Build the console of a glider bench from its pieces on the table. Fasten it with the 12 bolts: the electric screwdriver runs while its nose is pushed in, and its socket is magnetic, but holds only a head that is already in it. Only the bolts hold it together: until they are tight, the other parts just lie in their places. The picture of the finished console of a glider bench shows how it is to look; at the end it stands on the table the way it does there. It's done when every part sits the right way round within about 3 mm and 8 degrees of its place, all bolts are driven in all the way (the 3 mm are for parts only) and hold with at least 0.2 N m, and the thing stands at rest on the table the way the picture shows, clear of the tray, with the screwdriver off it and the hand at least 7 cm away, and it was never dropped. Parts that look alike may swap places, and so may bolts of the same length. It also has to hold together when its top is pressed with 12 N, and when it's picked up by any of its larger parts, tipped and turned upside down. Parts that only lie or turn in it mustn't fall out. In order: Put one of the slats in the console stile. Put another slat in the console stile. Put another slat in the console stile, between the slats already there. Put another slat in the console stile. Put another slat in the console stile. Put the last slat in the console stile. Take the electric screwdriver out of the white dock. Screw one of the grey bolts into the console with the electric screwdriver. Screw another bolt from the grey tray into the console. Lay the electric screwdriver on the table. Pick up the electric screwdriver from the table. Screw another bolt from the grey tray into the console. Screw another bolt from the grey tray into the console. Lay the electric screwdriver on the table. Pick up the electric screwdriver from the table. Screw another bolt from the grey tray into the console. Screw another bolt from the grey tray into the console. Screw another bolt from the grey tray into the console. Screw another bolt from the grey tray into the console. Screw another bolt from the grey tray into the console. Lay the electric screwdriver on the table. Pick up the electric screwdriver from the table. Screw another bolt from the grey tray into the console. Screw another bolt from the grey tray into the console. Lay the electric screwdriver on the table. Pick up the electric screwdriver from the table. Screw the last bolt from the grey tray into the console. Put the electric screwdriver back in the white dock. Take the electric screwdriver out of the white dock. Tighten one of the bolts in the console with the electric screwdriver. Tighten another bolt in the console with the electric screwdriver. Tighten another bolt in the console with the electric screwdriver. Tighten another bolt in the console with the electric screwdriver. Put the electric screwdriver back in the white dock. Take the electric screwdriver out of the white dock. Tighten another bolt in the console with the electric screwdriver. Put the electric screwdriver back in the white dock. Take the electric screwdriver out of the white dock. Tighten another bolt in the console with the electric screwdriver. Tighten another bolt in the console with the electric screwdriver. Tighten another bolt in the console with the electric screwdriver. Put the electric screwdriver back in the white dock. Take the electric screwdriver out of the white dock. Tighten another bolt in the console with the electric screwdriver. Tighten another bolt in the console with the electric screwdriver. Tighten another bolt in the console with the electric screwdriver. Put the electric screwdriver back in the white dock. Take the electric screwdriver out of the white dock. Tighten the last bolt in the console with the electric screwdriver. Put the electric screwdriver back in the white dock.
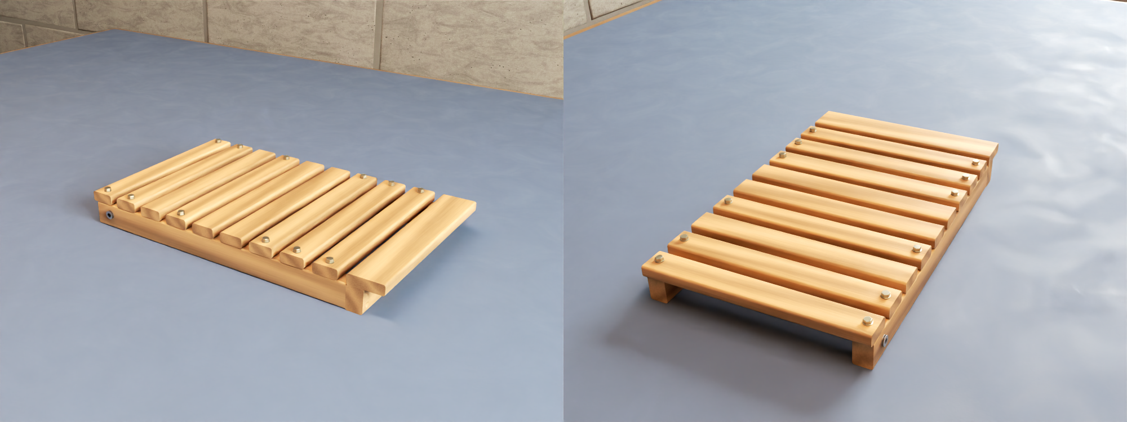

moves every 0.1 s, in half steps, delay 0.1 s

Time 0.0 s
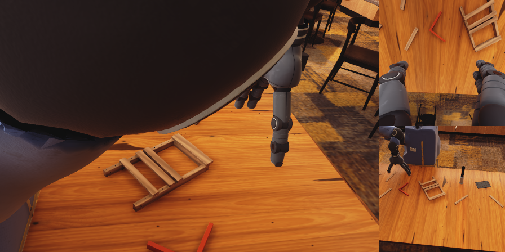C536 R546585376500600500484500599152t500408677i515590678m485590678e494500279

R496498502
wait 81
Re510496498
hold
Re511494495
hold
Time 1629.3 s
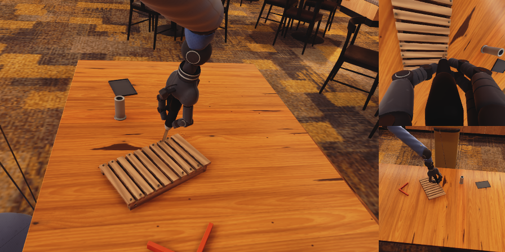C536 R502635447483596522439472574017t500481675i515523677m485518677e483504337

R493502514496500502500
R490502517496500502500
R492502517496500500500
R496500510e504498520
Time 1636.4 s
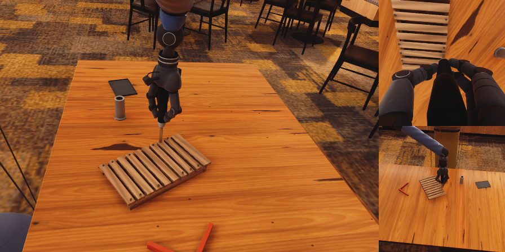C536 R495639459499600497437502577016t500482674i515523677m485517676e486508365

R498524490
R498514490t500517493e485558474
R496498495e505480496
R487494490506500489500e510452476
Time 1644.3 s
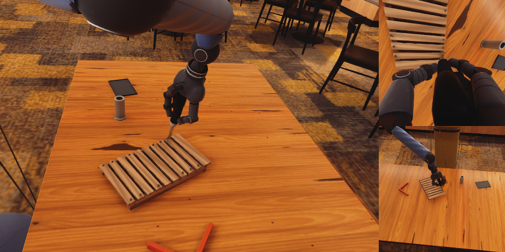C536 R506638456480596520440471575016t500482674i515523678m485517677e483517345

R488498512491500493500
R476494525480500483500
R469492535474498479500
R468494537471498478500
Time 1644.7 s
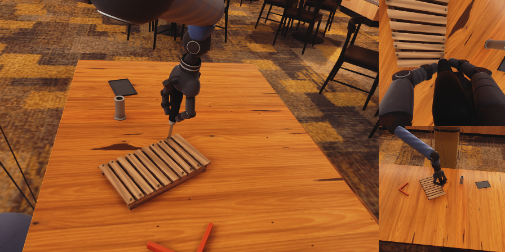C536 R504637459488599511438483577016t500482674i515523678m485517677e484515351

R479496526478500483500
R489500509491500493500m500490496
hold
hold
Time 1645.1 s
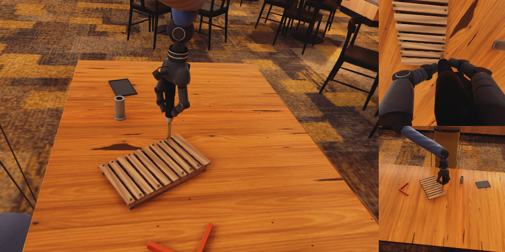C536 R501636463497600499437499578016t500482674i515523678m485517677e486511364

hold
hold
R497500503
hold
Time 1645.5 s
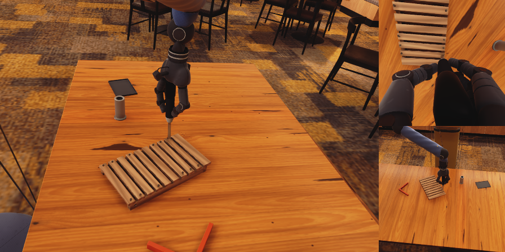C536 R501636463497600499437498577016t500482674i515523678m485517677e486511364

R498502501
R498508501
R496514502
R496516502
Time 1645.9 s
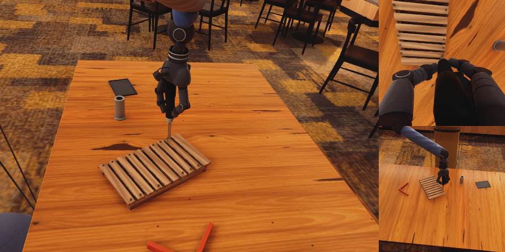C536 R501637463497600499437498577016t500482674i515523678m485517677e486512365

R496516502
R497520499
R497524497i500482494m500489495
R496524495
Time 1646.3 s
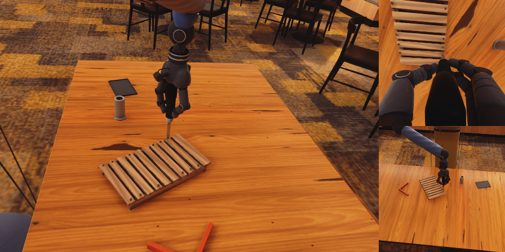C536 R501638463497600500437498577016t500481674i515523677m485517676e486513365

R496516500
R496516502
R494520501i500482494
R494522502
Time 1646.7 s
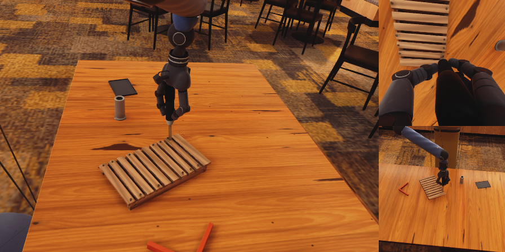C536 R501639462497600499437499577016t500482674i515523677m485517675e486514365

R496524502
hold
R496526502
hold
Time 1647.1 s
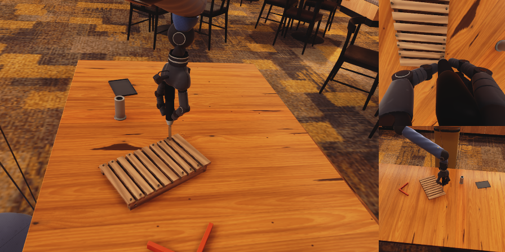C536 R501640463496600498437499577015t500482674i515523677m485516675e486514366

Rm500490497
hold
hold
hold
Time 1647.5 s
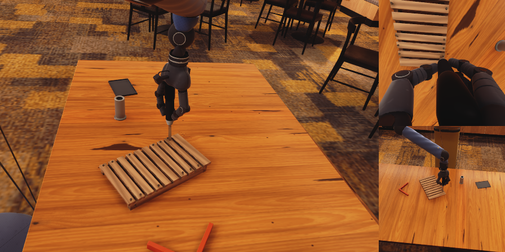C536 R501640463496600498437499577015t500482674i515523677m485516675e486514367

hold
hold
R496526500
hold
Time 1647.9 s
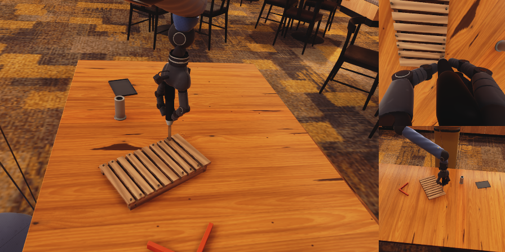C536 R501640463496600498437499577015t500481674i515523677m485515675e486514367

hold
hold
hold
hold
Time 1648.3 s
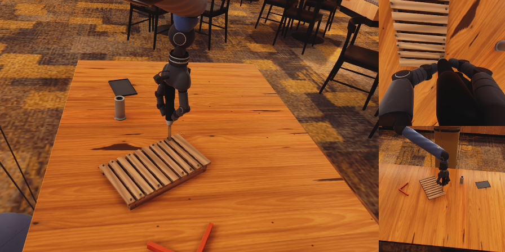C536 R501640463496600498437499577015t500481674i515523677m485514675e486514367

hold
hold
hold
hold
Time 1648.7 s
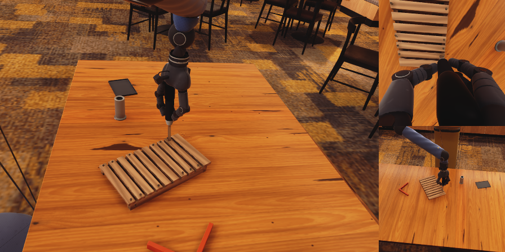C536 R501640463496600498437499577015t500481674i515523677m485514675e486514367

R495526498
hold
hold
hold
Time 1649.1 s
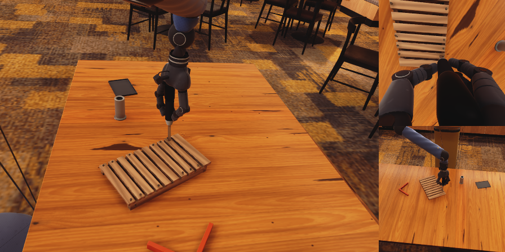C536 R501640463496600498437498577015t500481674i515523677m485514675e486514367

hold
hold
hold
Re458658463
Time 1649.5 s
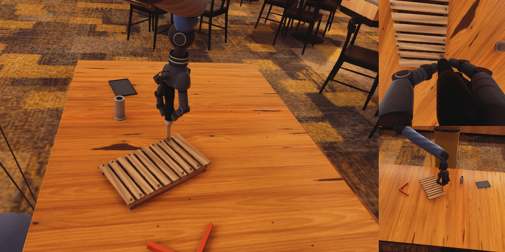C536 R501640463495600498437498577015t500481674i515523678m485513675e486514367

hold
hold
hold
R496526502
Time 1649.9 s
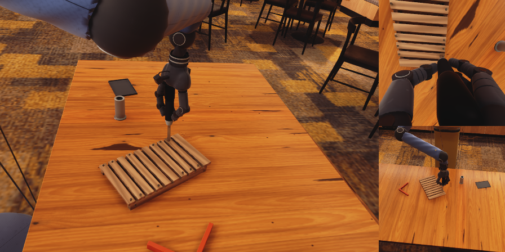C536 R501640463496600499437498577015t500481674i515523678m485513675e481532363

hold
hold
hold
hold
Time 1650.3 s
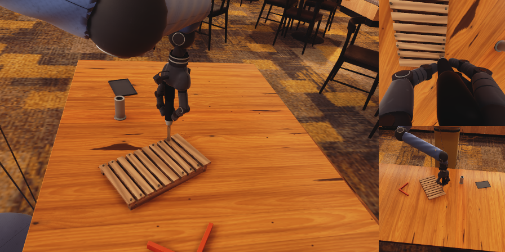C536 R501640463495600498437498577015t500481674i515524678m485512675e481532363

hold
hold
hold
hold
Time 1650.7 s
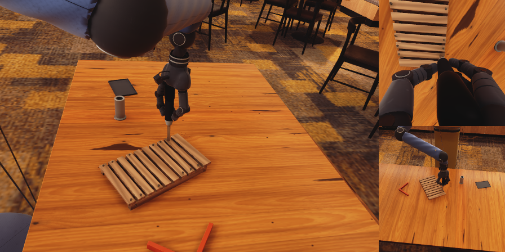C536 R501640463495600498437498577015t500481674i515524678m485512674e481532363

hold
hold
hold
hold
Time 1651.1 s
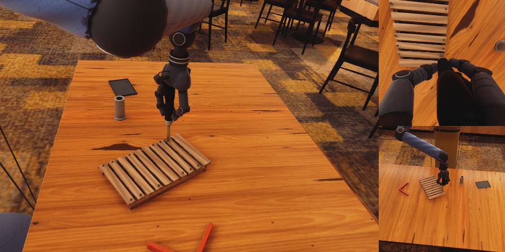C536 R501640463495600498437498577014t500481674i515524678m485511674e481532363

hold
hold
hold
hold
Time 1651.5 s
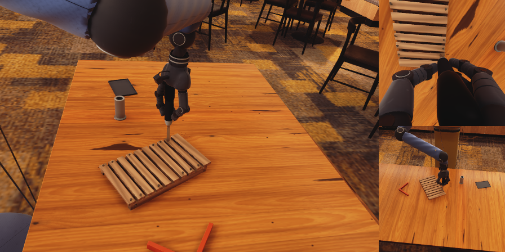C536 R501640463495600498437498577014t500482674i515525678m485511674e481532363

hold
hold
hold
hold
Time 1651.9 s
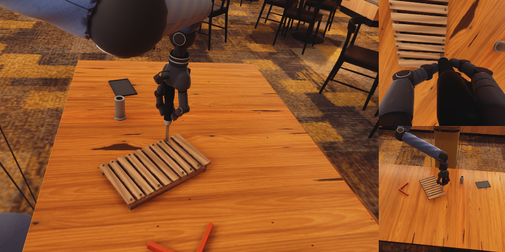C536 R500640463494600498437498577013t500482674i515526678m485509673e481532363

hold
hold
hold
hold
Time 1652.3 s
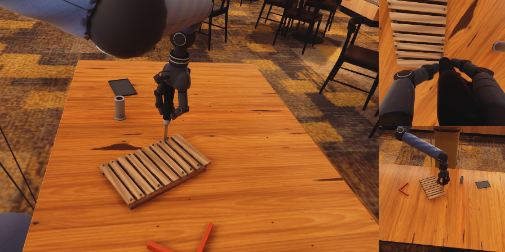C536 R500640464494600500437496577011t500485674i515528679m485508673e481532363

hold
hold
hold
R497512484500500500500e502492488
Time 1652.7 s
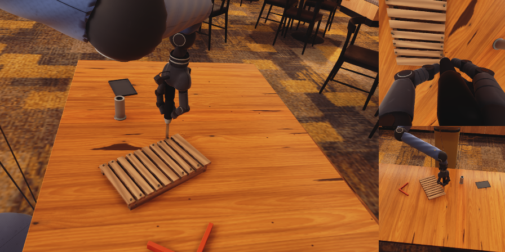C536 R501640464496600502437496577010t500486673i515529679m485509673e481533360

R499494477504500505500e507468471
R488490477503500492500e509452466
R466496482501500476500i500475492e507456471
R450500489501502467500
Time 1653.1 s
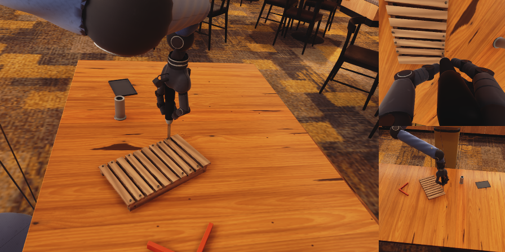C536 R501639461501600508437495577010t500486673i515529679m485508673e482527353

R446504490500502465500
R450508491501502467500
R456510493503504466500e495516498
R465508493502504473500
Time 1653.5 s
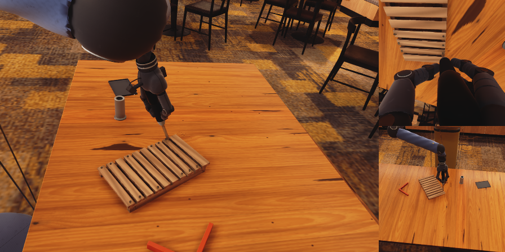C536 R492639459529595512439509579010t500486673i515529679m485508673e481526347

R474502496500504485500
R491488499497502499500
R504476500494498511500
R516476497496496521500
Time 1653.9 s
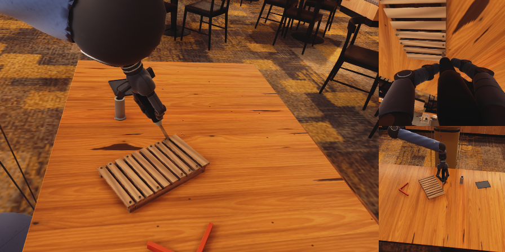C536 R489638459536592512441513580010t500486673i515529679m485508673e481526347

R527482493503498527500m500499500
R537486489507496532500
R542486486509496535500
R542488486509496535500
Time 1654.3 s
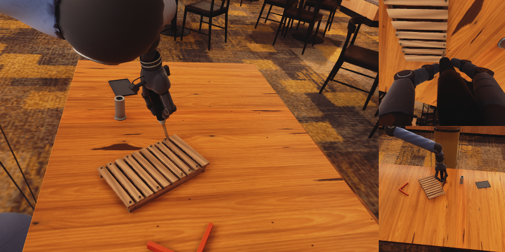C536 R496635456514598516438496578010t500485673i515529679m485508673e480524339

R543492488509494535500
R543494488511494537500e498498490
R544496486511496537500
R538500486508496529500
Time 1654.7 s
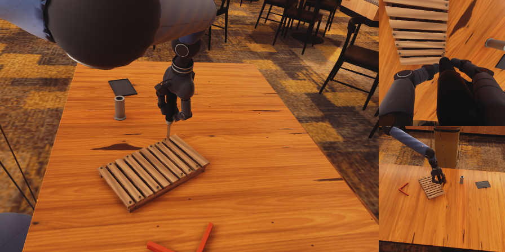C536 R504635454490597522438477575010t500485673i515529679m485508673e479523336

R527506491507498521500i500477492m500499499
R514502496503500512500
R504498500502500504500
hold
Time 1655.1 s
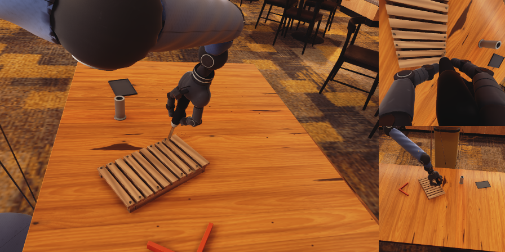C536 R509636452476594526441465573010t500485673i515528679m485508673e479524338

R496496502
hold
hold
hold
hold
